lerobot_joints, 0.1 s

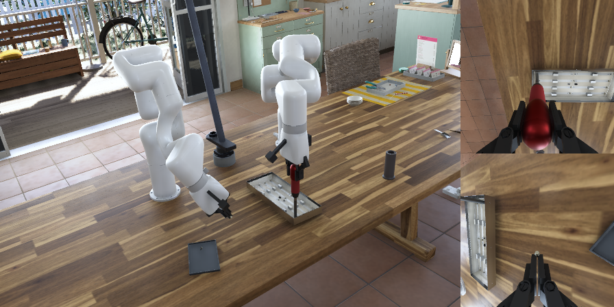R joints -5 -4 4 152 58 35 -49, 434 -270 84, 18 48 -86, 3 -88 -48, 2. L joints 35 31 5 78 -2 71 -54, 548 -54 210, 0 0 -100, -100 6 0, 35. Camera 1476 -857 920, -76 46 -46, 55 83 -8
{"right_j1.pos": -4.9, "right_j2.pos": -4.2, "right_j3.pos": 4.0, "right_j4.pos": 152.1, "right_j5.pos": 58.0, "right_j6.pos": 34.8, "right_j7.pos": -49.2, "right_grip.pos": 2, "left_j1.pos": 34.5, "left_j2.pos": 30.9, "left_j3.pos": 5.0, "left_j4.pos": 77.8, "left_j5.pos": -2.4, "left_j6.pos": 71.3, "left_j7.pos": -54.0, "left_grip.pos": 39}

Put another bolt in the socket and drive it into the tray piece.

{"right_j1.pos": -3.5, "right_j2.pos": -2.5, "right_j3.pos": 3.9, "right_j4.pos": 151.7, "right_j5.pos": 63.5, "right_j6.pos": 35.9, "right_j7.pos": -69.2, "right_grip.pos": 0, "left_j1.pos": 34.5, "left_j2.pos": 30.8, "left_j3.pos": 5.0, "left_j4.pos": 78.1, "left_j5.pos": -2.4, "left_j6.pos": 71.0, "left_j7.pos": -54.0, "left_grip.pos": 0}
